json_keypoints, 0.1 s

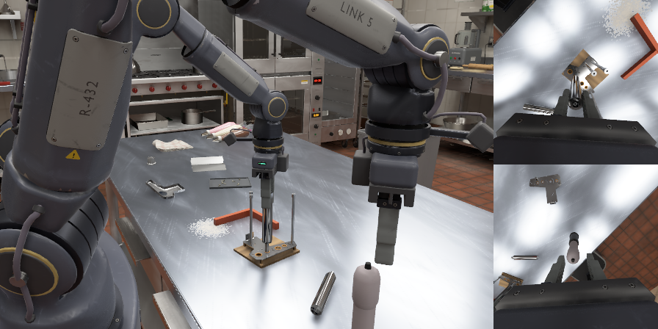R 433 -331 278, -1 0 -100, -71 -71 1, 42. L 527 133 152, 0 0 -100, 67 75 0, 24. Base. Camera 68 -685 529, 42 86 -30, 90 -44 0
{"right": {"points": [433.3, -331.3, 397.9, 454.4, -309.6, 277.7, 410.7, -353.4, 278.1]}, "left": {"points": [526.5, 132.8, 271.5, 541.5, 149.1, 151.6, 512.3, 116.3, 151.5]}, "base": [0.0, 0.0, 0.000]}

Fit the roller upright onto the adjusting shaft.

{"right": {"points": [432.9, -331.4, 398.0, 454.0, -309.7, 277.9, 410.3, -353.5, 278.2]}, "left": {"points": [527.4, 132.7, 268.6, 534.1, 139.9, 148.6, 520.8, 124.9, 148.6]}}
